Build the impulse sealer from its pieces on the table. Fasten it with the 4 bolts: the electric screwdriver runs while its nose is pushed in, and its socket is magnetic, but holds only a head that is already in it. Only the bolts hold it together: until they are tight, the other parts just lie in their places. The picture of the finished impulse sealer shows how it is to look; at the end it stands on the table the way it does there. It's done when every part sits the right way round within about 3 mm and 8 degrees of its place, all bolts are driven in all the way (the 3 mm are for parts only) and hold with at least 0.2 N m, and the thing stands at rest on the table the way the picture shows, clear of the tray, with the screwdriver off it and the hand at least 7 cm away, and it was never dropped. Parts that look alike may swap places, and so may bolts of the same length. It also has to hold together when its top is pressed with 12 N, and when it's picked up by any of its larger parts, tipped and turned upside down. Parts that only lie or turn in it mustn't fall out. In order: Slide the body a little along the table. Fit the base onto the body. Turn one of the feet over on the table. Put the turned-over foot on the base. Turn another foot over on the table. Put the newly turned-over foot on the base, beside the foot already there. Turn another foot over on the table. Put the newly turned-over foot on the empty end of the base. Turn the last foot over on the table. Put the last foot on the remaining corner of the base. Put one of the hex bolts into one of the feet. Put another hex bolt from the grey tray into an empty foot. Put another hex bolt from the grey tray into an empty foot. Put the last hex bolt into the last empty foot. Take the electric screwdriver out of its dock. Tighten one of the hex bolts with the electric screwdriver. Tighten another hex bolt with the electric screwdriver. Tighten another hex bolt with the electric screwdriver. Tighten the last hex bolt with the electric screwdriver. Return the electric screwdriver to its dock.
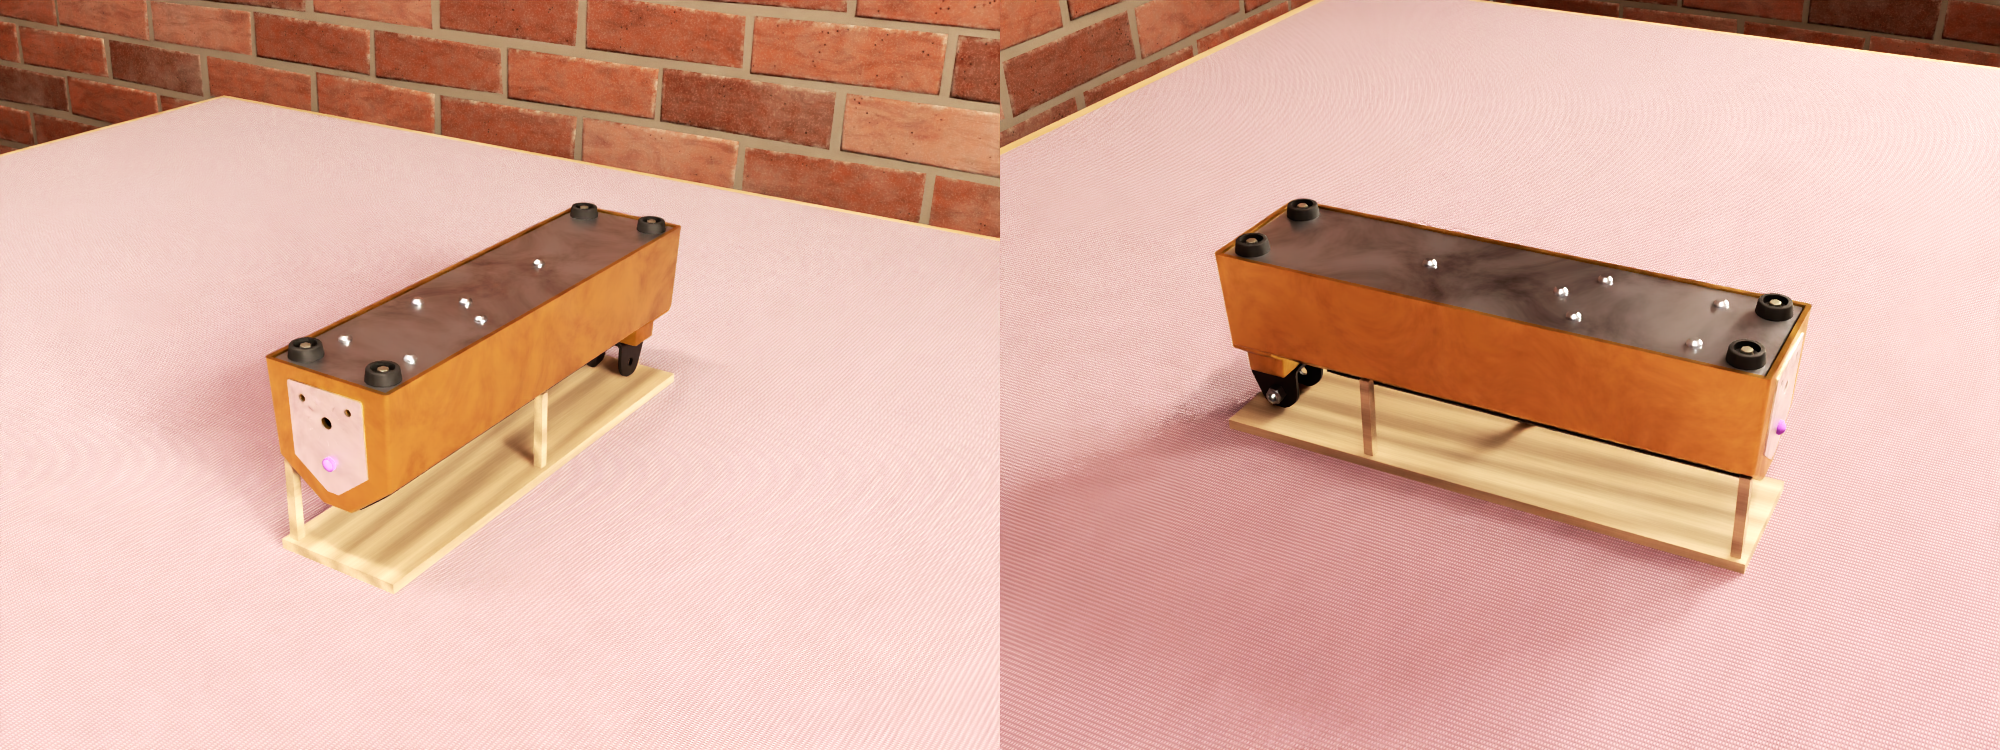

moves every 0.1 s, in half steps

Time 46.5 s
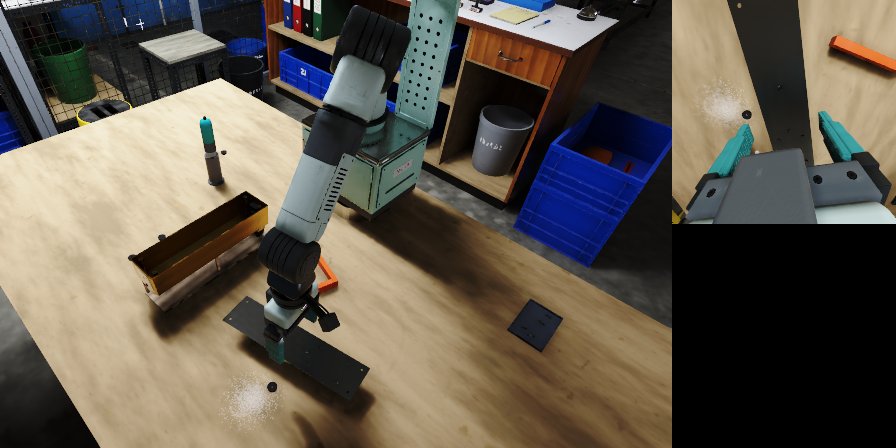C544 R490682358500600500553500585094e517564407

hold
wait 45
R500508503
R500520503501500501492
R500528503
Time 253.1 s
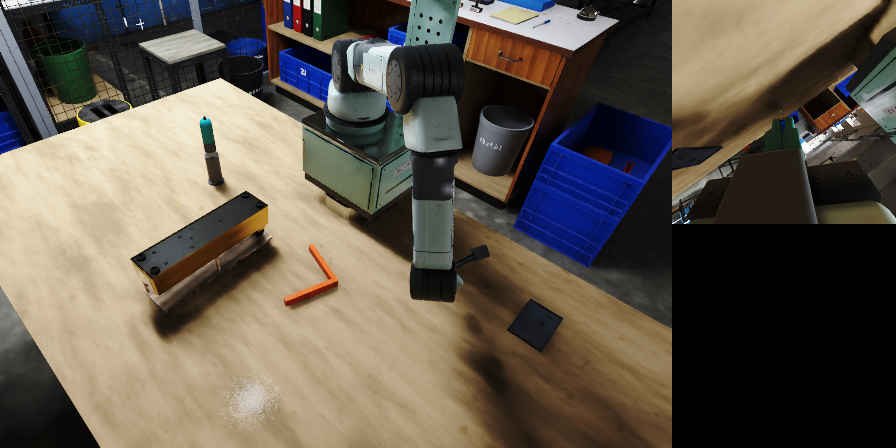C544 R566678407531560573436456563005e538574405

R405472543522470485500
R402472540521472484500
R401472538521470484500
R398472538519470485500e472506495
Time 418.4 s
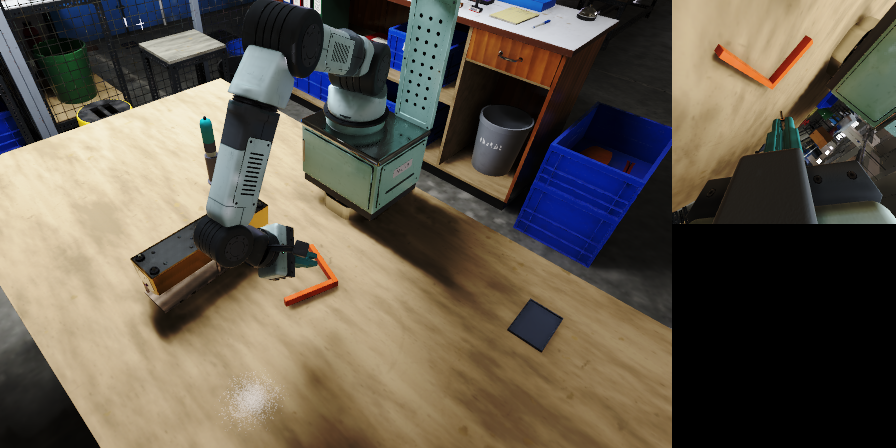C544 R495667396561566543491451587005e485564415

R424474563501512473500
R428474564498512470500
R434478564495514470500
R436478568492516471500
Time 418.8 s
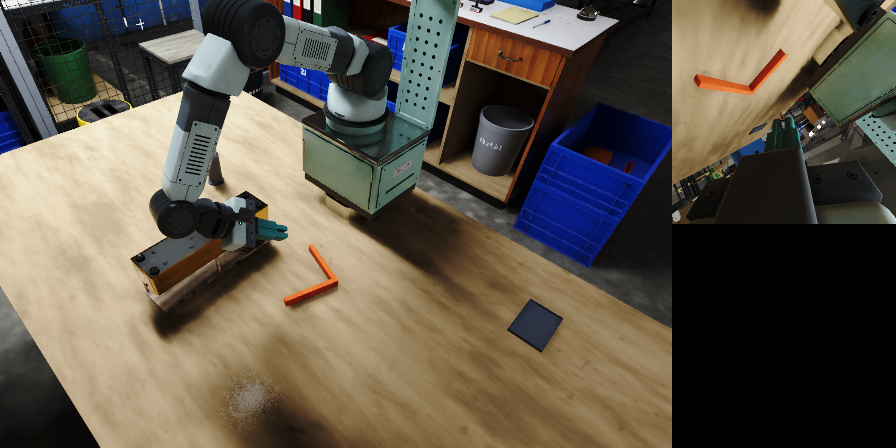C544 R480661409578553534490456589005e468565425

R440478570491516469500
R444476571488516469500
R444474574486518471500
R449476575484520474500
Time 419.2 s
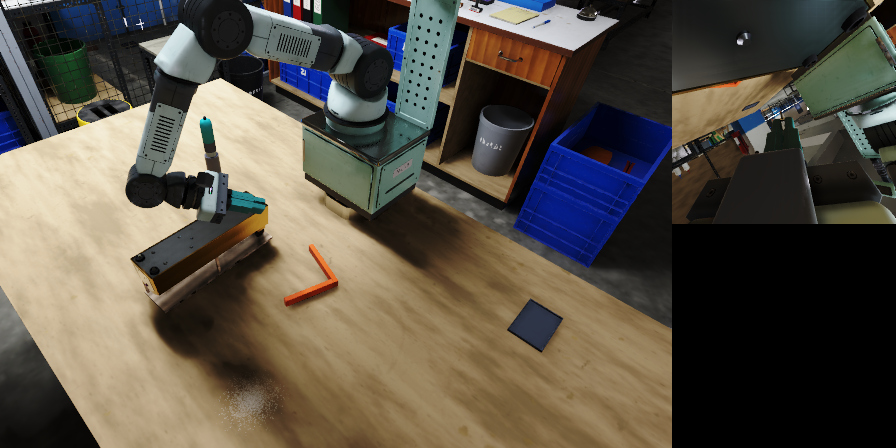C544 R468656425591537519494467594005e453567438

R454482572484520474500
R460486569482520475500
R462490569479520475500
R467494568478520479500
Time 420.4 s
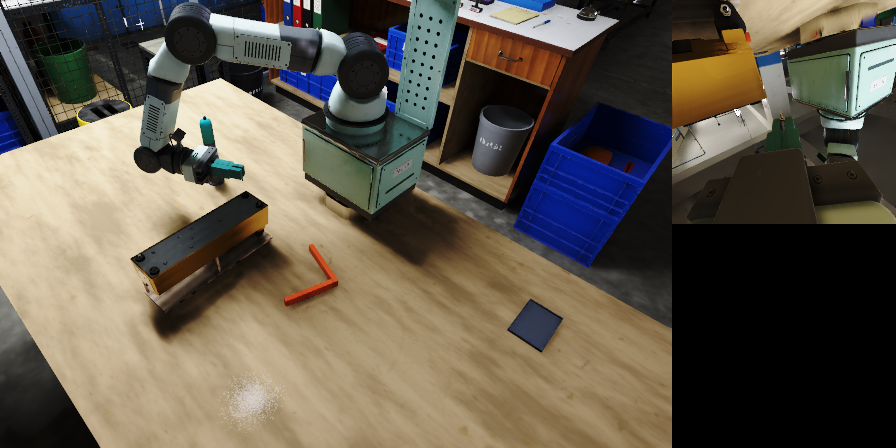C544 R452660457597502477523500597005e431586476

hold
hold
R500502500
hold
R500500500
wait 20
R500500497
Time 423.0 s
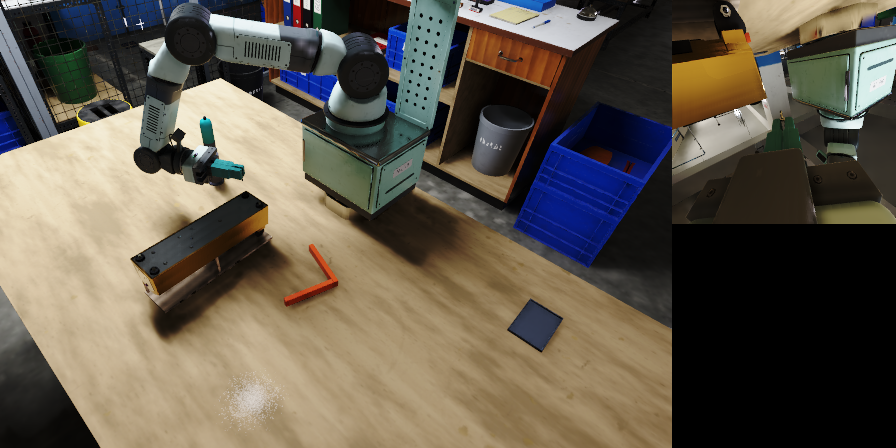C544 R452660457597502478522500597005e431586476

R504502487
R508502477
R510502466
R510504463
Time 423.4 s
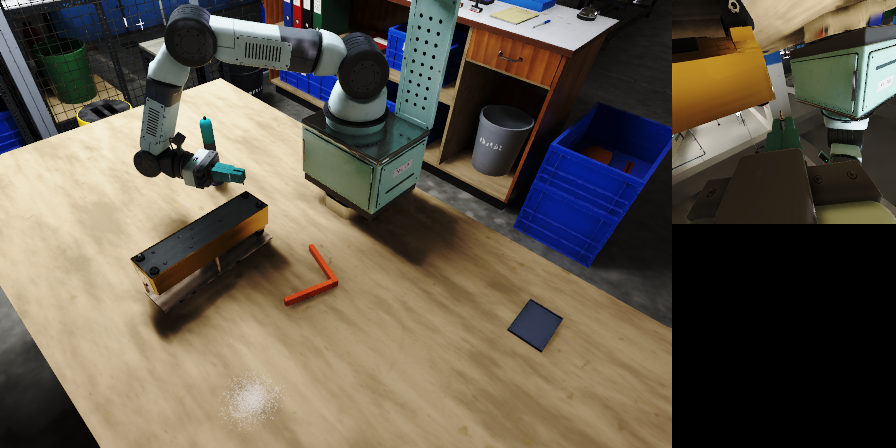C544 R453661453597502478522500597005e431587474

R509508467
R506510476
R504512487
R501512496
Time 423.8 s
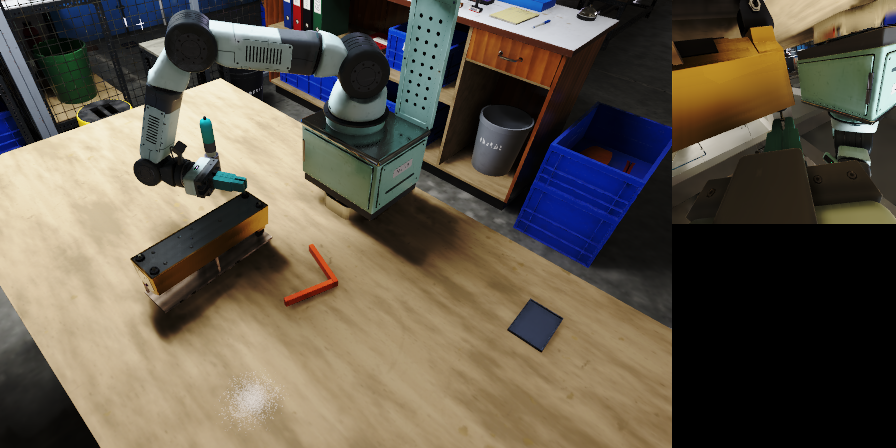C544 R455663448597502478522500597005e431588471

hold
hold
hold
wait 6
R500502500
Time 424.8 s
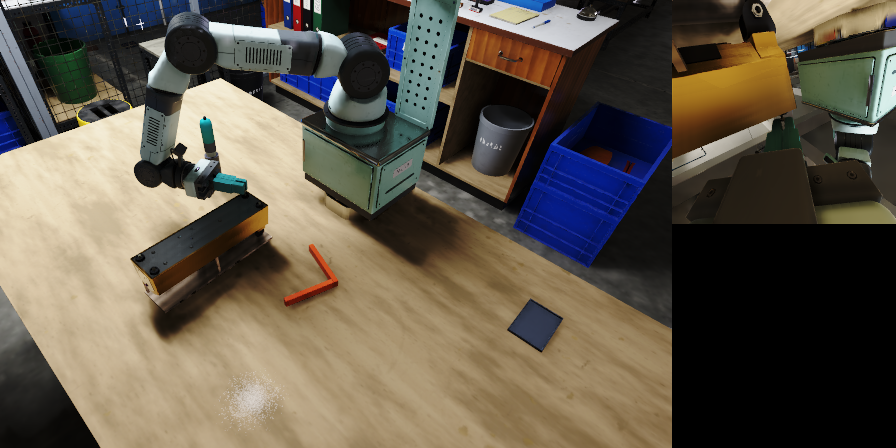C544 R455664447597502478522500597005e431589471

hold
R499502501
hold
R500502500
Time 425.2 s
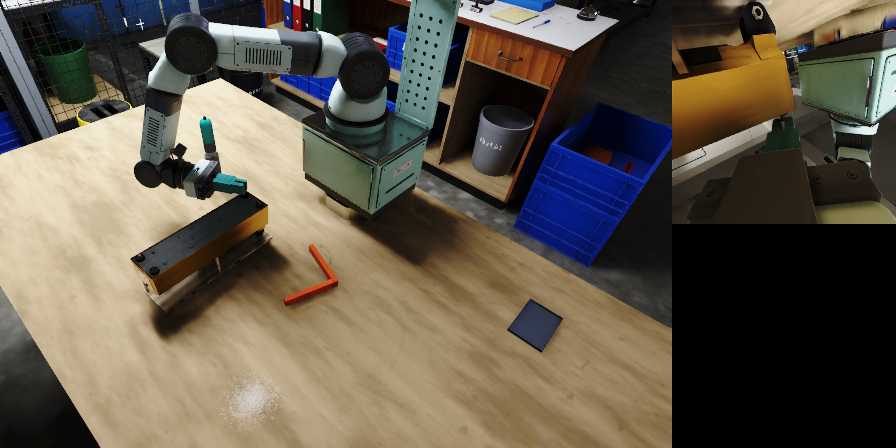C544 R455664448597502478522500597005e431589471

R501502501
hold
R499500501
R499500499
R500502497
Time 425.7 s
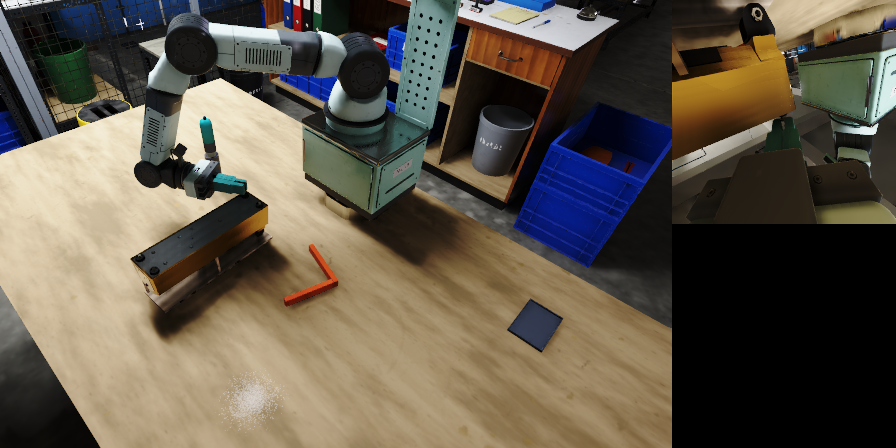C544 R455664448597502478522500597005e431590471

hold
R501502499
hold
R501502501
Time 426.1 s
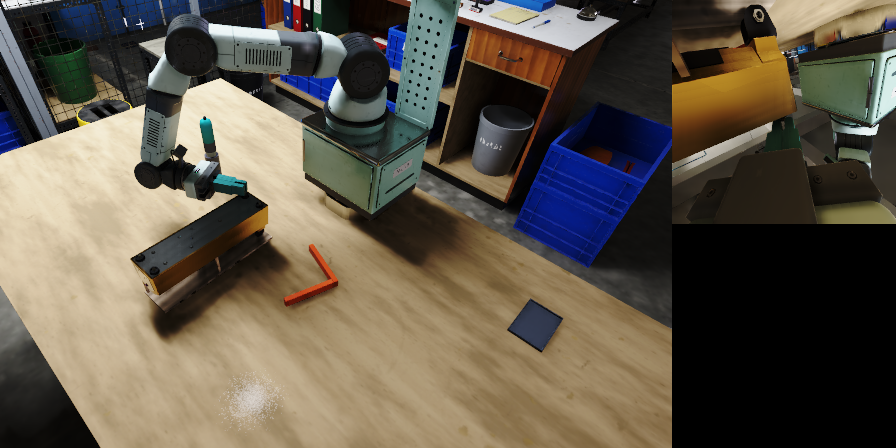C544 R455664447597502478522500597005e431590470

hold
R500502503
hold
R497500500
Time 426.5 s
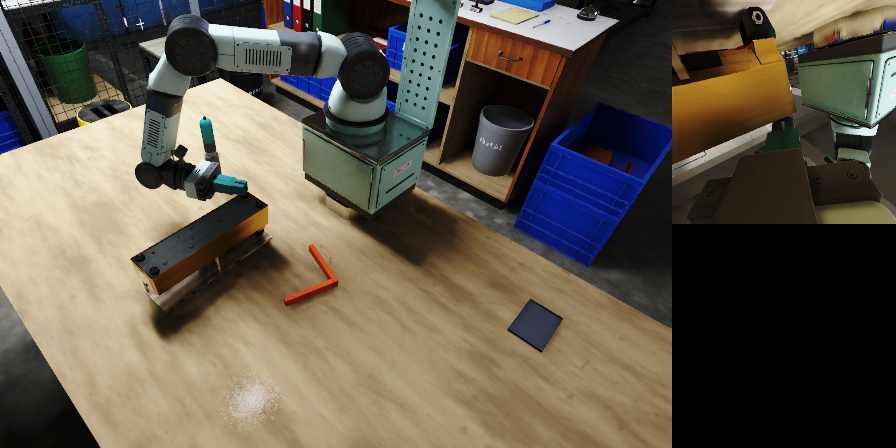C544 R455665448597502478522500597005e431590471

hold
R499502499
hold
R501502499
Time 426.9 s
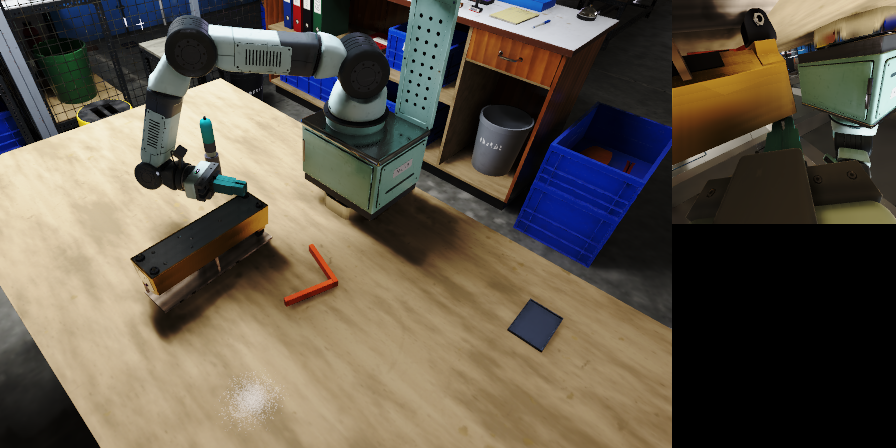C544 R455665448597502478522500597005e431591471

hold
hold
hold
hold
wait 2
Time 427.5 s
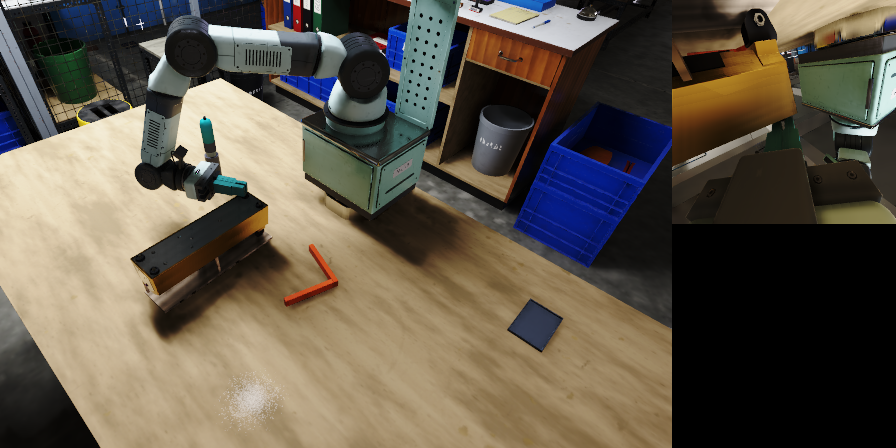C544 R455665448597502478522500597005e431591471

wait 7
R499502501
hold
hold
R500502500
hold
hold
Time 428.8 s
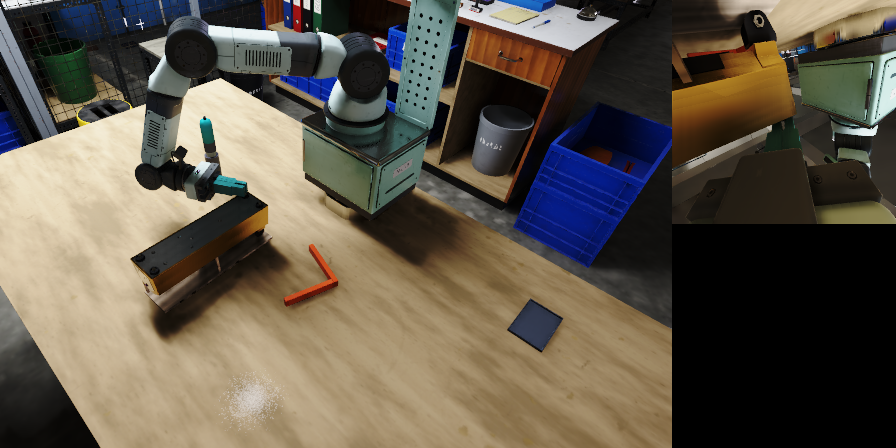C544 R455665448597501478522500597005e431591471

hold
hold
hold
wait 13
R499502499499500501522
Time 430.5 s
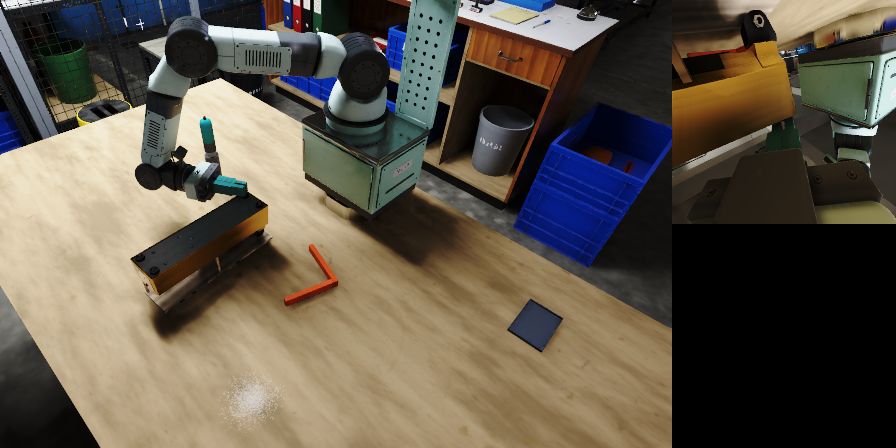C544 R455665448597501478522500597005e431591471

hold
hold
hold
hold
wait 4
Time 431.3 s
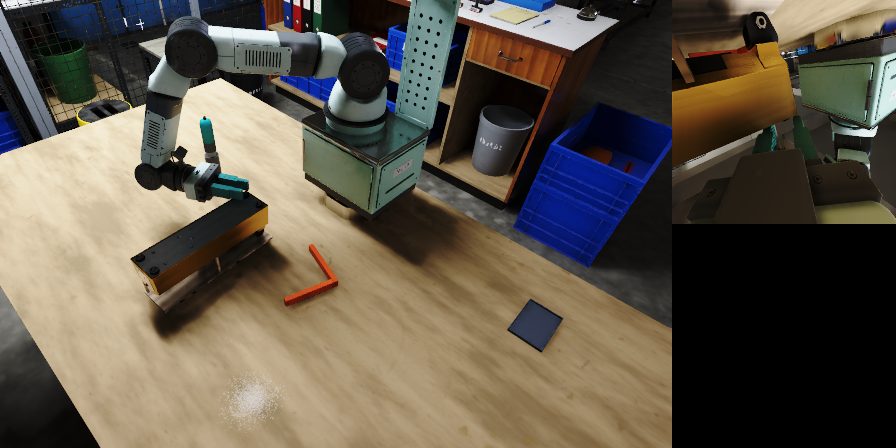C544 R455666448597502478522500597027e431591471

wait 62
R501496501500500500529
R501492501
R499488501501500501500
R495480506503500506500
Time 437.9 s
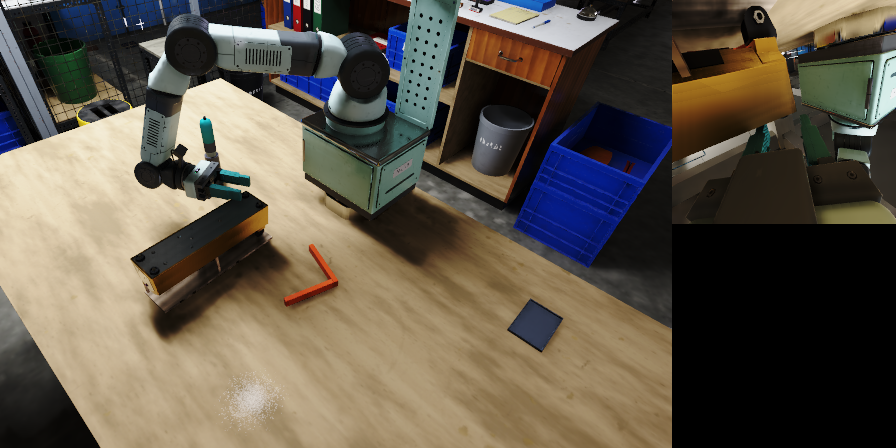C544 R455664448597502478522500597052e431589471

R490472513503500514500
R485466525505500524500
R480464533507500531500
R474462539508500535500
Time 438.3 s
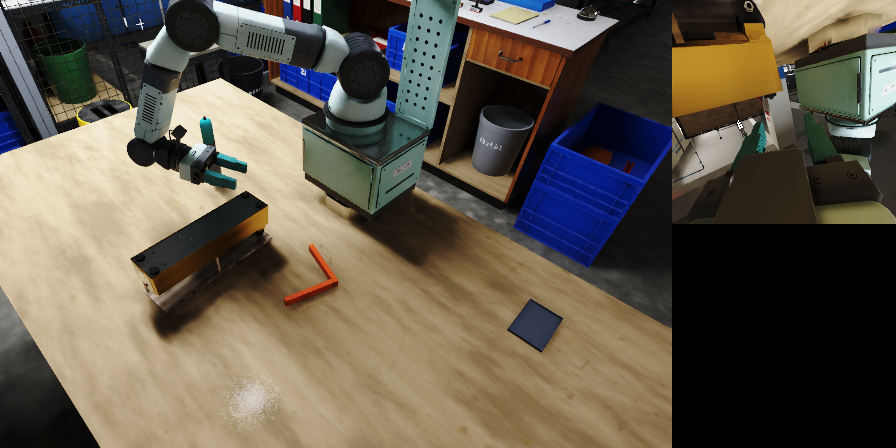C544 R452659451596515478523500597056e434576473

R473466540510500536500
R473468543510500539500
R472470545510500539500
R473472543508500538500
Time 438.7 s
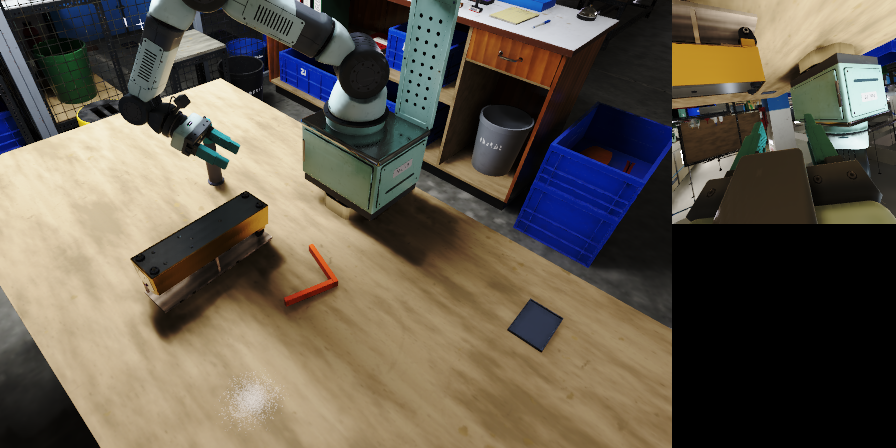C544 R447651460588543479523500597056e442558476

R472472545508500538500
R470476543510500536500
R469478545511498538500
R469478545510498539500
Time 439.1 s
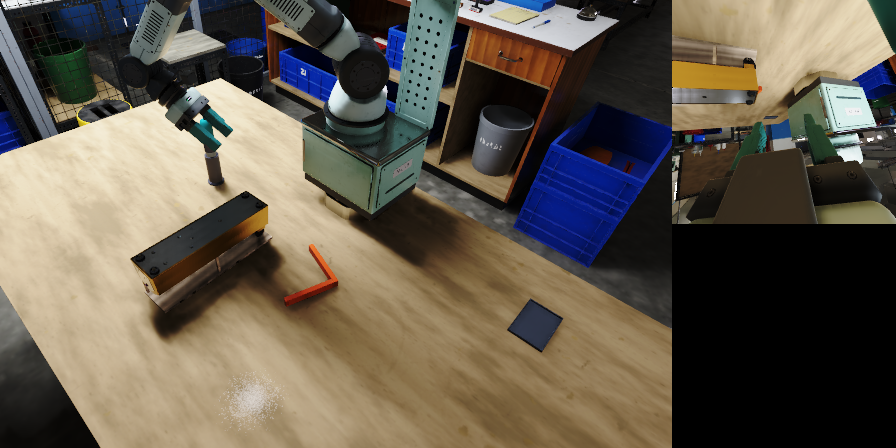C544 R440646471571569483523500597056e452544479

R470480546510500539500
R472484545510500536500
R470484546510500536500
R469486548508500538500
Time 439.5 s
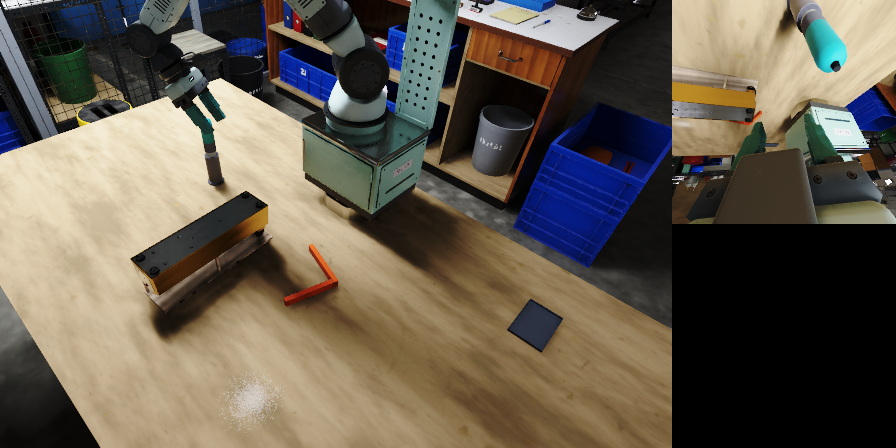C544 R433642481548587489523500597056e462534481

R468486549510500539500
R469488548511500538500
R472490548510500536500
R472494548508500538500
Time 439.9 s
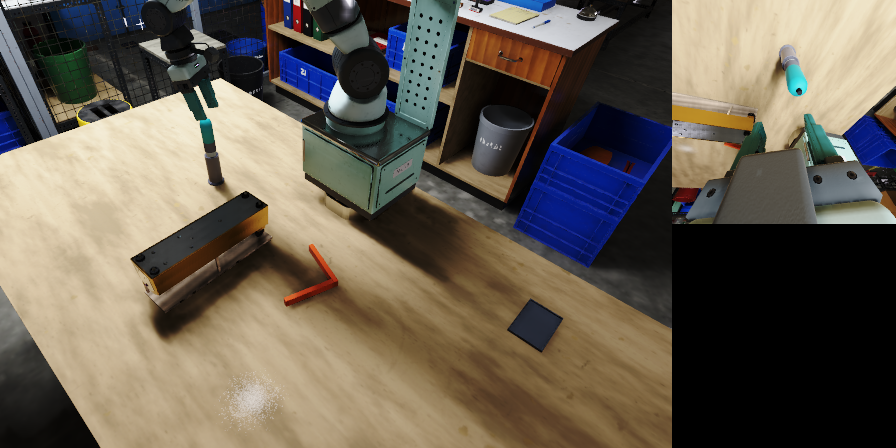C544 R427639491522597495523500597056e472526484

R476498540510500534500
R478502532508500527500
R485504522503500520500
R493504513503500511500
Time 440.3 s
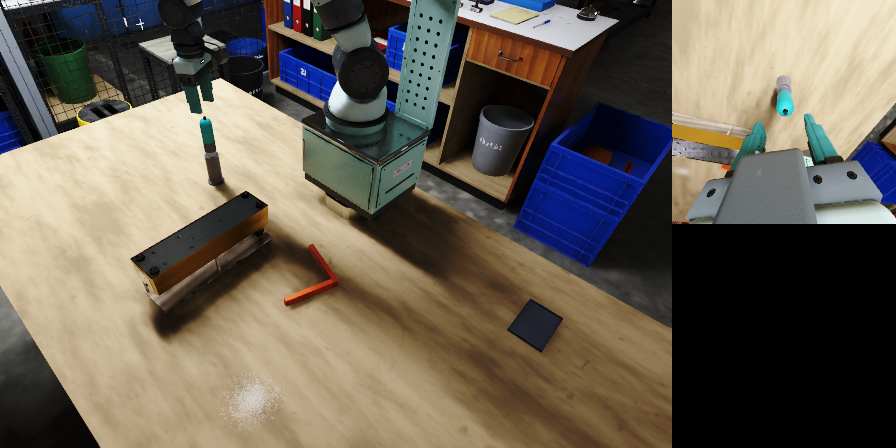C544 R422640498502600499523500597056e477523486

R497500506
hold
hold
hold
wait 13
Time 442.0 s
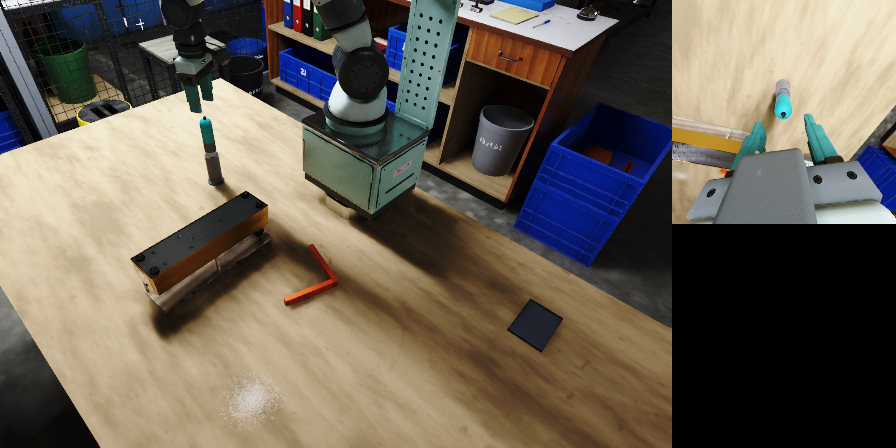C544 R422640499500600501523499597056e478523486

R500504500
R499514499
R499530499
R500544500
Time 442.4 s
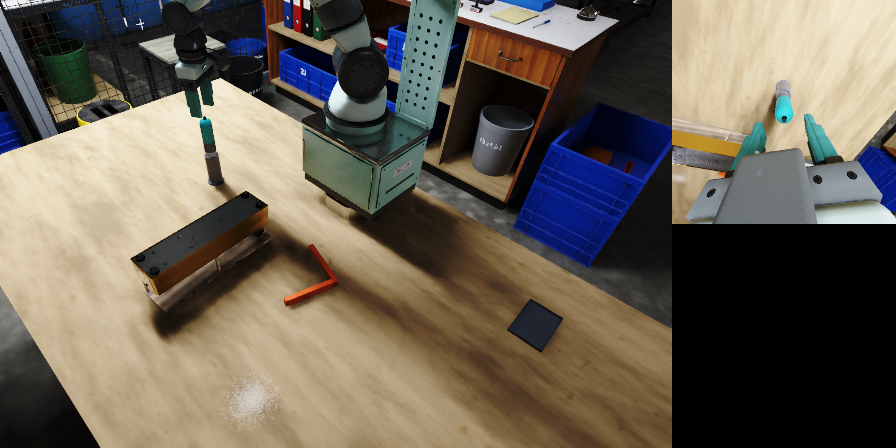C544 R422644499500600500523499597056e476524486

R501554501
R501562501
R501562501499500501488
R500560500
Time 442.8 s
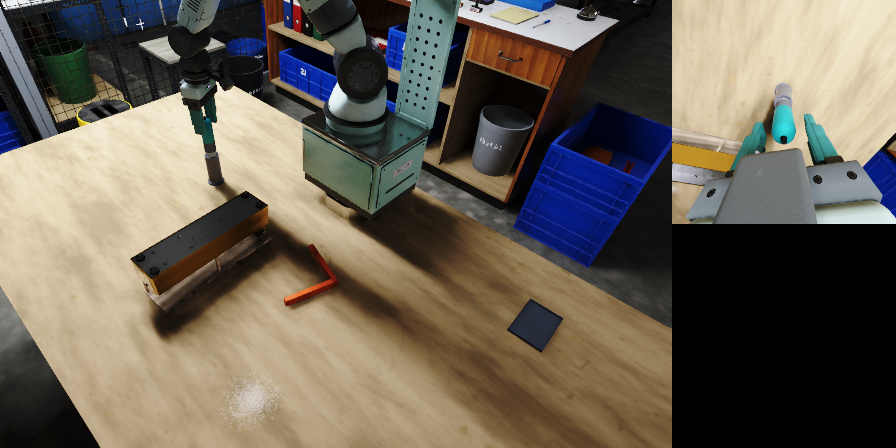C544 R422657499500600500523500597049e467530487

R499550499
R500540497
R499524499
R500510500
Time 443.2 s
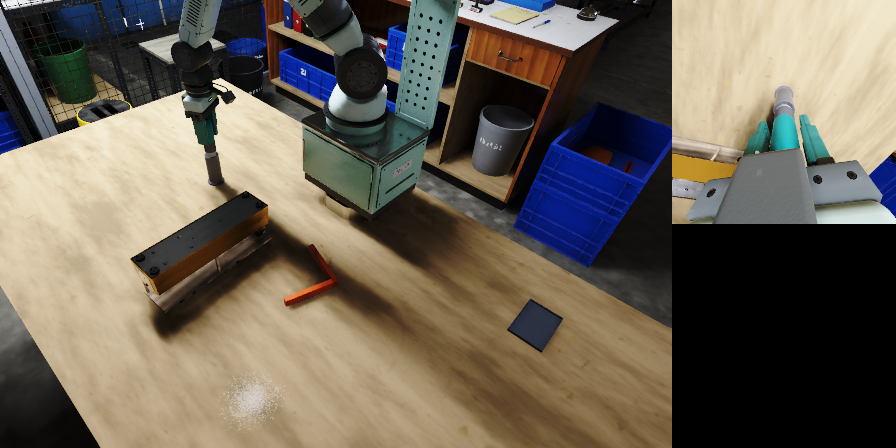C544 R422664499500600500523500597044e461534488

R499502501
R500500500
hold
R500500500500500500460
R500500500500500500460
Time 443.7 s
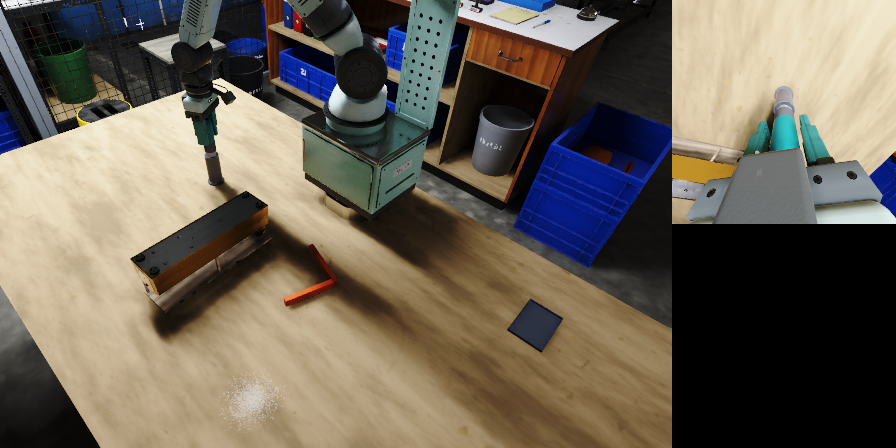C544 R422664499500600500523500597044e461535488

R500500500500500500460
R500500500500500500460
hold
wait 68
R500496500
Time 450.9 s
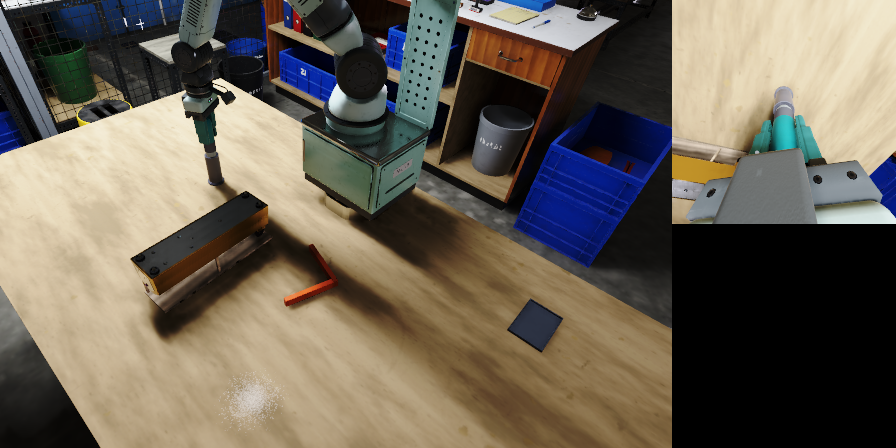C544 R422664499500600500523500597032e461535488

R500482500
R500464500
R499446499
R499436499
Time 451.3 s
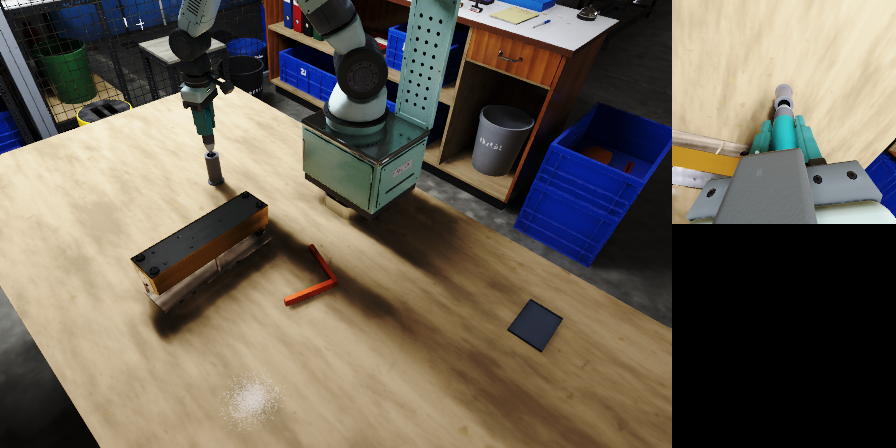C544 R422658499500600500523500597032e465531487

R500432500
R503430500
R503432497
R505436491
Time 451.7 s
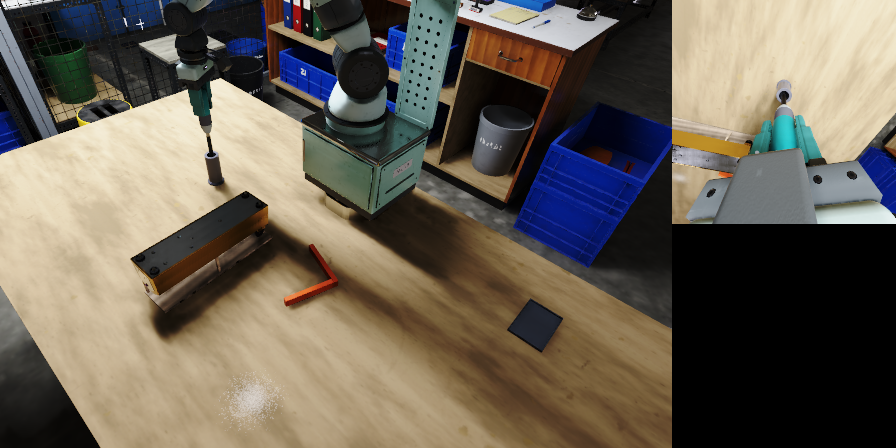C544 R422642498500600500523500597032e476524486

R515446475
R526460455
R536476432
R546486417
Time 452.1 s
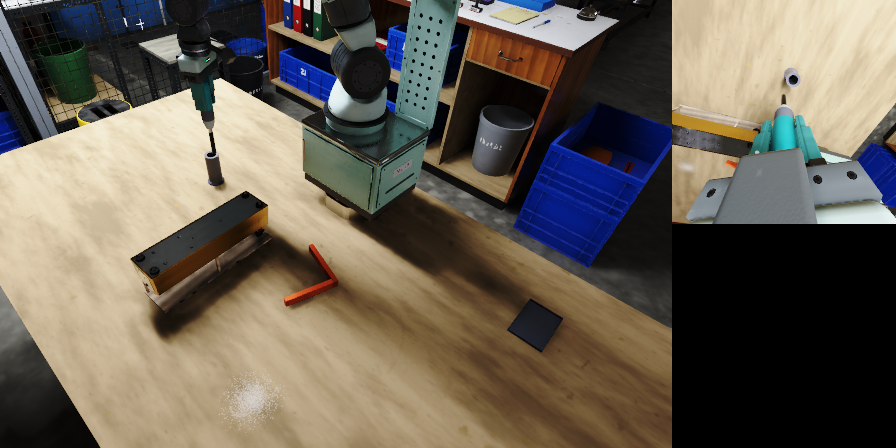C544 R428634487499600500523500597032e486520484

R551490408
R555492406
R557492405
R557490408
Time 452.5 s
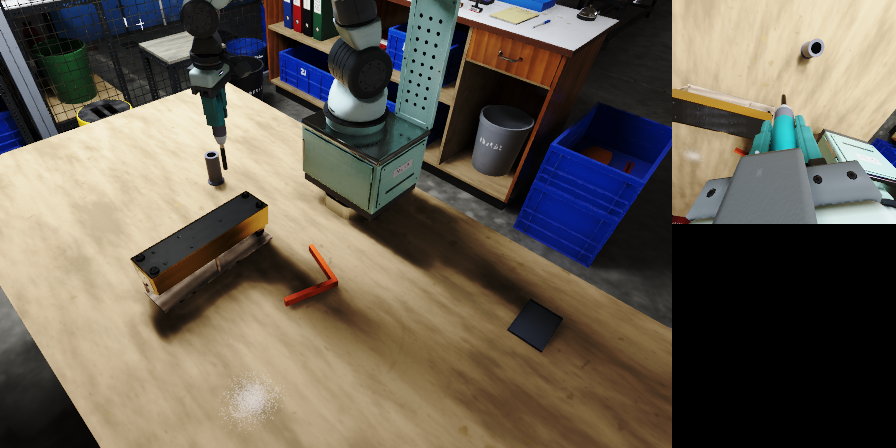C544 R440633467499600500523500597032e496517480

R555490412
R551490416
R540492428
R528494447
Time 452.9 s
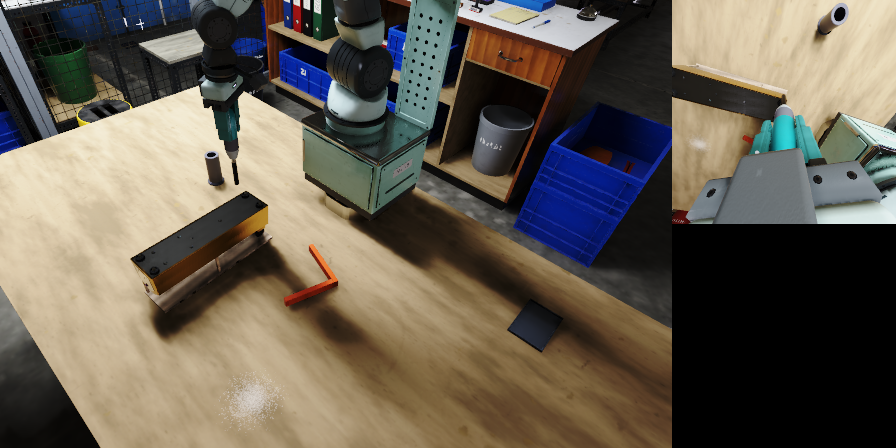C544 R450631451499600500523500597032e502516478

R515494470
R505494489
hold
hold
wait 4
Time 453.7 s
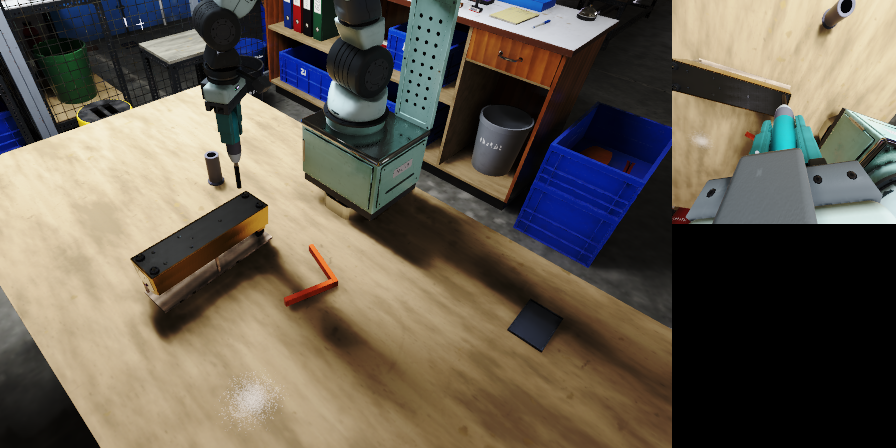C544 R451631449499600500523500597032e503515477

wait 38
R501500499
R506502500
R511506500
R511508500
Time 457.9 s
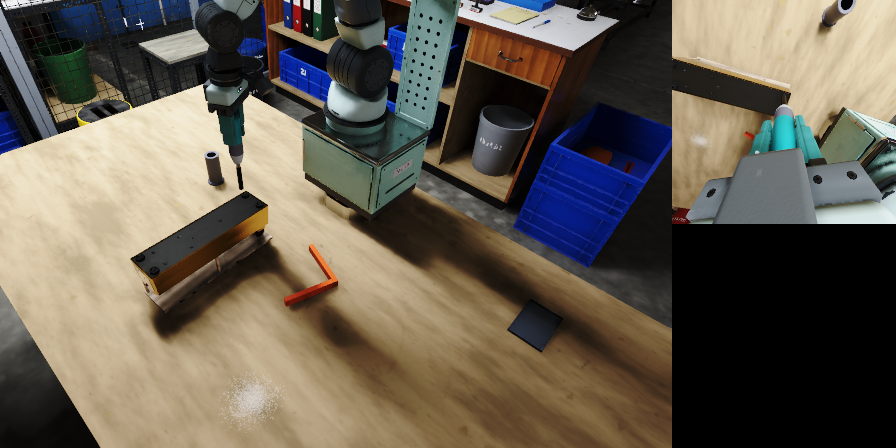C544 R452632449499600500523500597032e503515477

R511508500
R508508500
R506508500
R503506500
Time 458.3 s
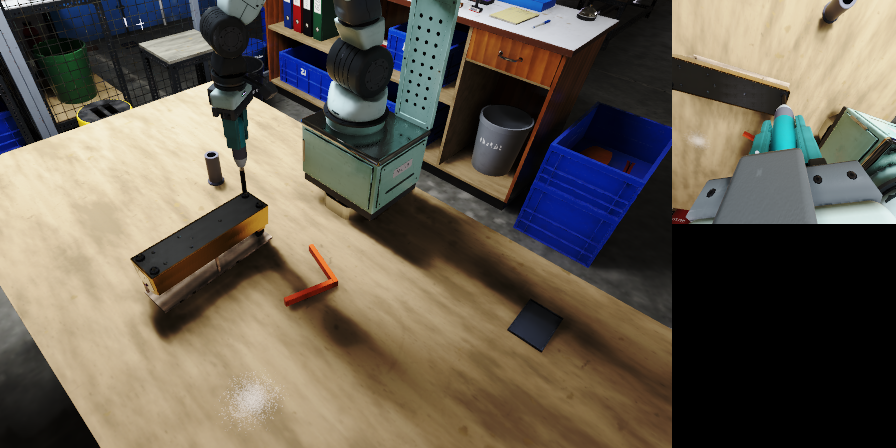C544 R454634448499600500523500597032e502516477

hold
R500500500
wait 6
R500500500
hold
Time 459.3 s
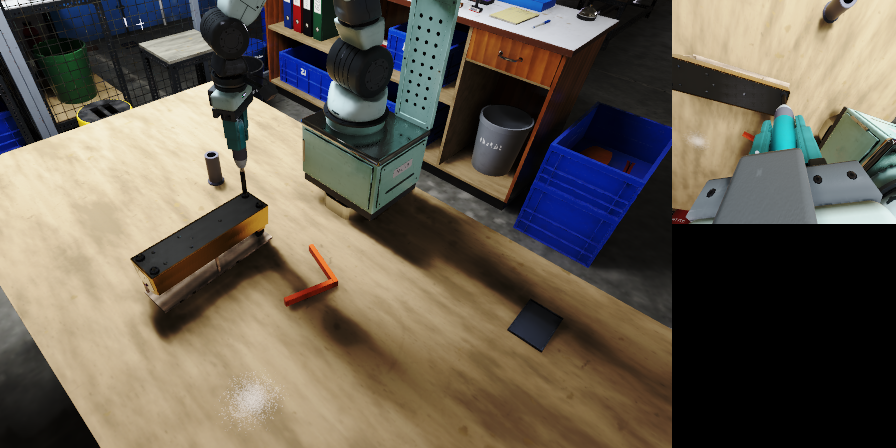C544 R454634448499600500523500597032e502516477

hold
R500500500
hold
R500500500
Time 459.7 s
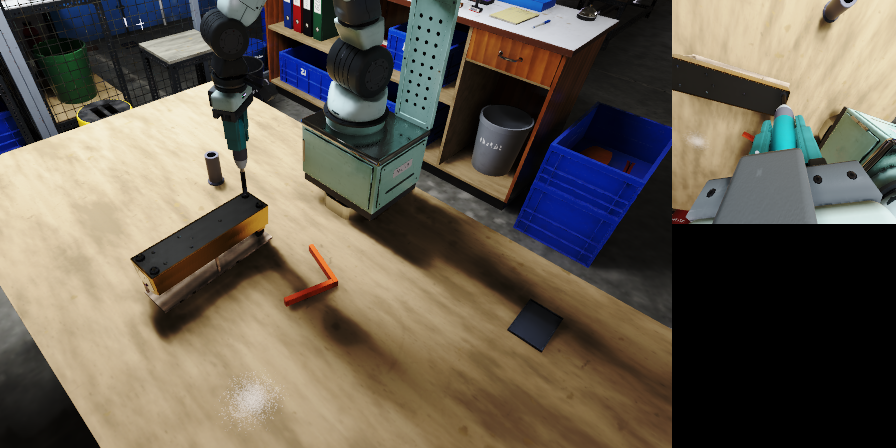C544 R454635448500600500523500597032e502516476

R499500499
R499500499
R500500497
R500500497
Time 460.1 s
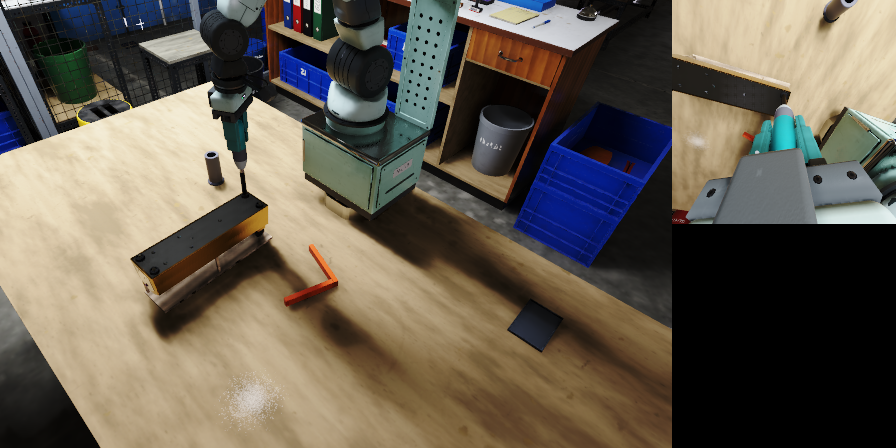C544 R454635448499600500523500597032e501516476

R501502499
hold
R501500501
R500500503
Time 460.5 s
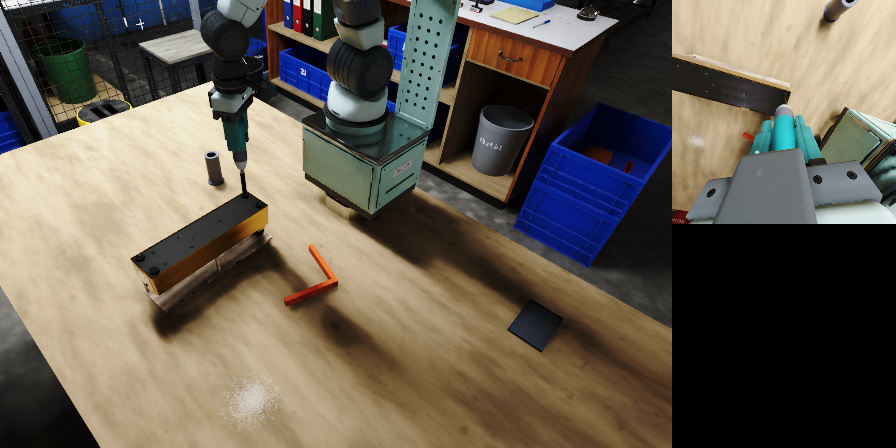C544 R454635448499600500523500597032e502516476

hold
R499500501501500499500
hold
R500500500
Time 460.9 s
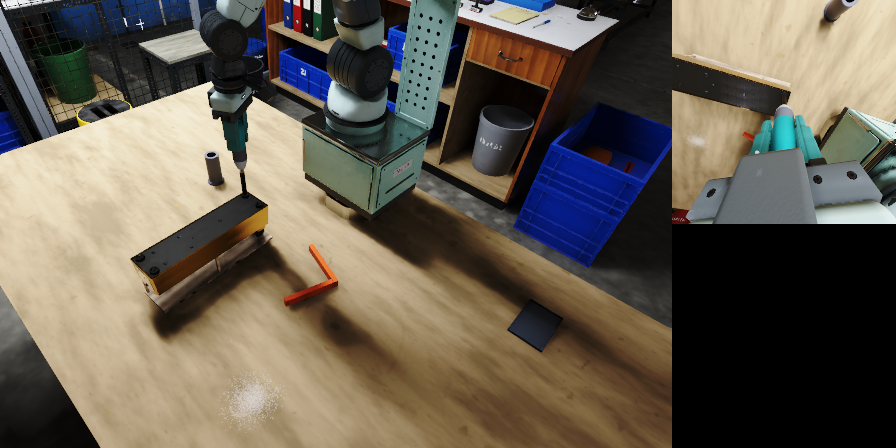C544 R454635448500600500523500597032e501516476

hold
hold
hold
hold
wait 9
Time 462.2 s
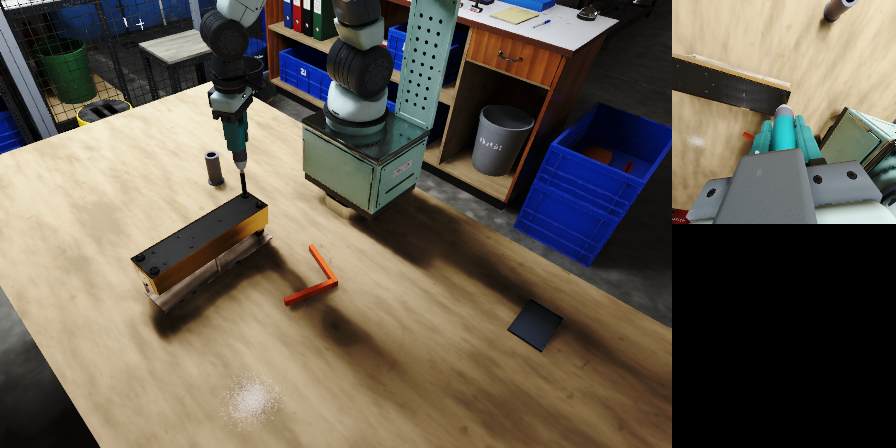C544 R454635448500600500523500597032e501516476

R500502500
R500504500
hold
R500504500
R501504501
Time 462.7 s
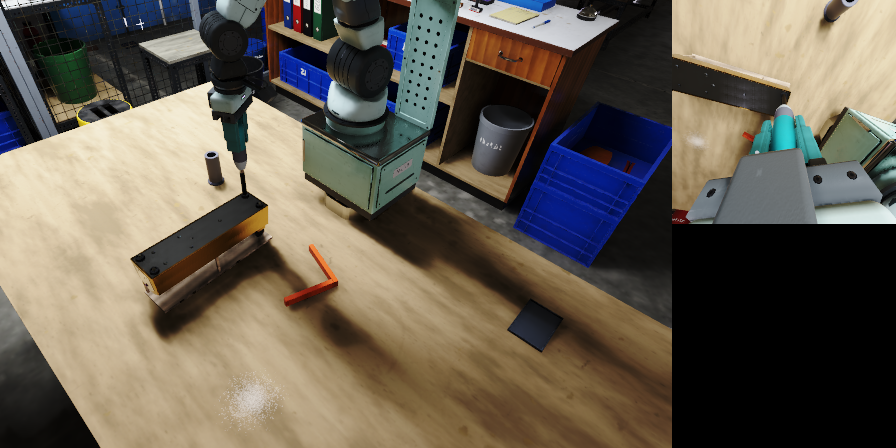C544 R454635448500600500523500597032e501516476

R501506501
hold
R500504500
hold
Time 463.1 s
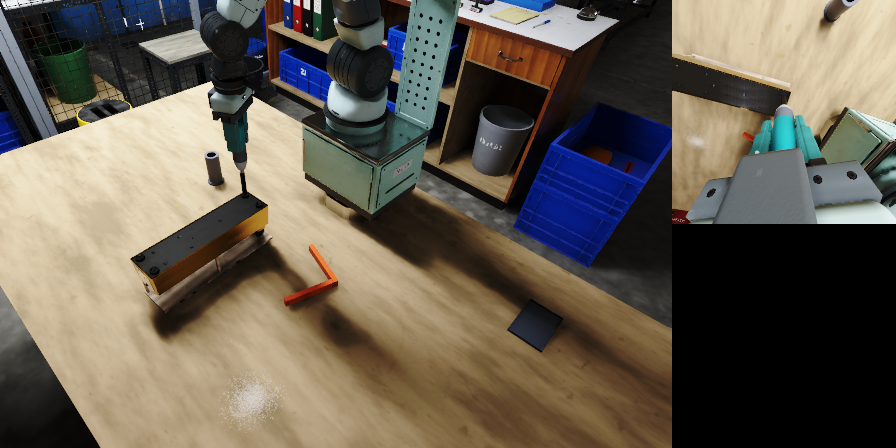C544 R454635448500600500523500597032e501516476

hold
hold
R501506501
hold
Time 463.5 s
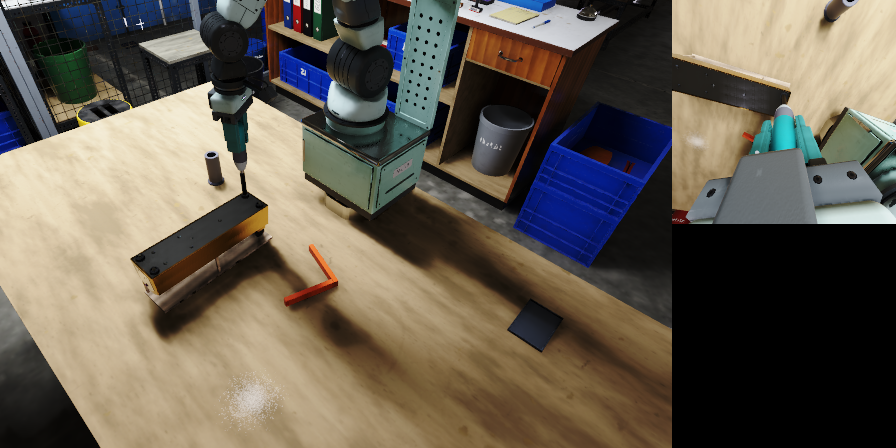C544 R454636448500600500523500597032e501516476

hold
R500504500
hold
hold
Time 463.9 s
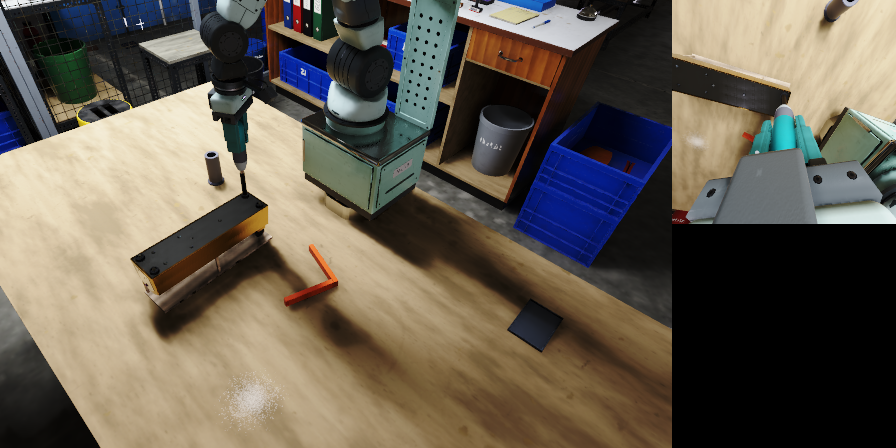C544 R454636448500600500523500597032e501516476

hold
hold
hold
hold
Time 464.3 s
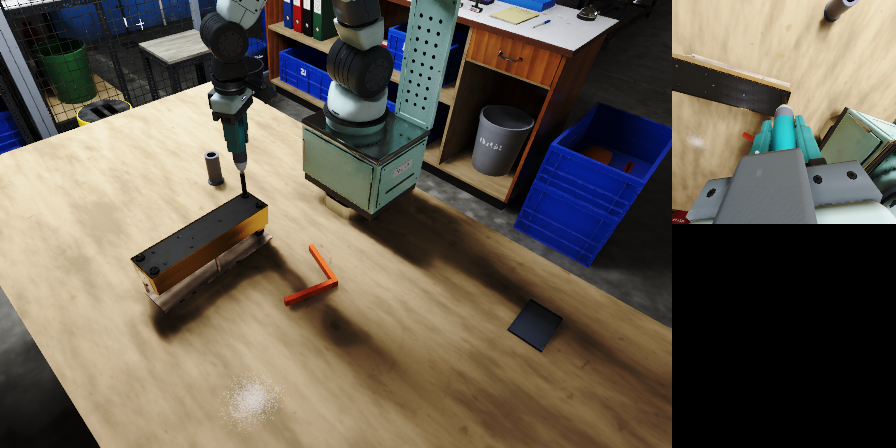C544 R454636448500600500523500597032e501516476

hold
hold
hold
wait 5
R500506500
